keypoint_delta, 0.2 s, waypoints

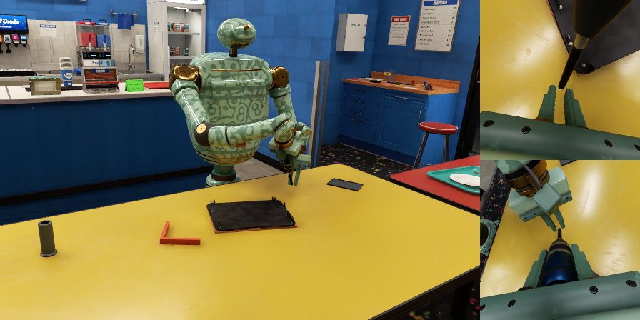R 202 469 1453, 23 83 51, 84 10 -54, 36. L 239 576 1537, -14 94 -31, -91 0 40, 15. Base. Camera 661, 1 30 95, 100 -3 0

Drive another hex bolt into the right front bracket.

R500499499531503482470495521 L500500500505501497496501501 B500500500
